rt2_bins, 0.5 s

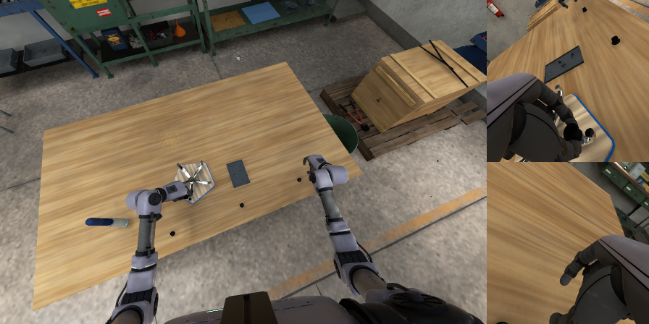R 462 -387 60, 0 0 -100, 100 0 0, 21, tips 15 21 124, 23 72 125, 5 44 74, -11 40 66, -27 38 59. L 381 258 88, 0 -1 -100, -45 89 0, 3, tips 15 -35 124, 22 -62 125, 5 -44 65, -12 -42 58, -28 -39 53. Base. Camera 216 -7 890, 36 -4 -93, -12 -99 0

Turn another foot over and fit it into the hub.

0 128 128 128 128 128 128 198 128 128 128 128 128 128 128 128 128 128 128 128 128 128 128 128 128 128 128 128 128 255 129 128 128 128 128 128 128 128 128 128 128 128 128 128 128 128 128 128
